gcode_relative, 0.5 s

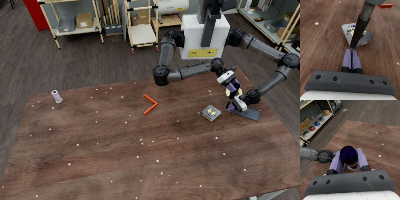R 502 101 1018, 69 58 -43, 64 -77 0, 37. L 499 122 809, 21 -86 -47, -97 -24 -1, 3. Base. Camera 1288 -386 1824, -66 -1 -75, 1 100 -2

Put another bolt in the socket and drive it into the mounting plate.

T1 G91 G1 X0.0 Y0.0 Z0.0 A0.0 B0.0 C0.0 S27.2
T2 G91 G1 X0.8 Y-1.7 Z9.6 A0.0 B0.0 C0.0 S0.0
